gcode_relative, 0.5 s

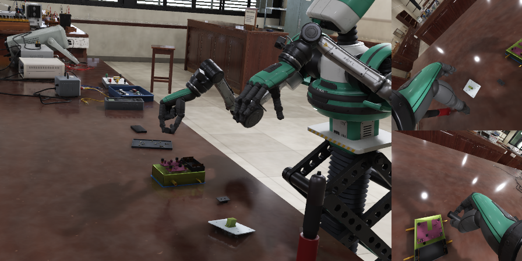R 623 -73 144, 17 22 -96, 84 -53 3, 5, tips 16 32 125, 15 59 126, 6 45 62, -10 43 56, -22 41 51. L 519 295 276, 0 0 -100, -100 0 0, 96, tips 15 12 123, 21 -106 124, 4 -106 125, -13 -107 122, -28 -104 102. Base. Camera 1100 1324 540, -36 -89 -26, -93 36 8

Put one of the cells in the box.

T1 G91 G1 X-17.8 Y43.8 Z-5.7 A2.1 B-1.7 C19.9 S0.0
